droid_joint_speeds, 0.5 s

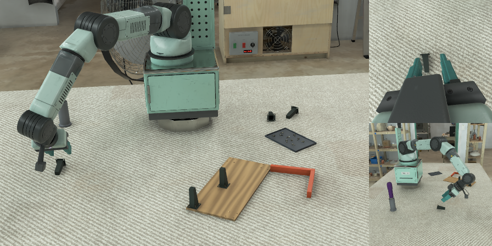R joints 34 75 -4 58 -19 87 151, 345 -384 83, -71 6 -70, 3 100 6, 44. Camera 1819 -7 840, -91 0 -42, 3 100 -4

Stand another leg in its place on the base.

[0.04, 0.23, 0.00, -0.27, -0.07, 0.12, 0.06, 0.53]
